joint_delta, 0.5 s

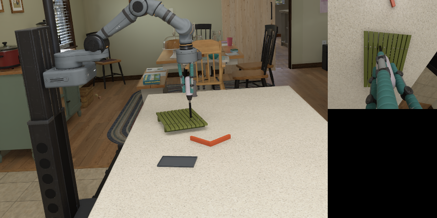R joints 1 6 49 79 -16 61 4, 658 -53 203, 0 0 -100, -45 -89 0, 33. Torso joints 834. Base. Camera 703 -1901 631, -9 96 -27, 99 7 -8

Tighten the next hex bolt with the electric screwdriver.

R497501496510503492503467 B500500500
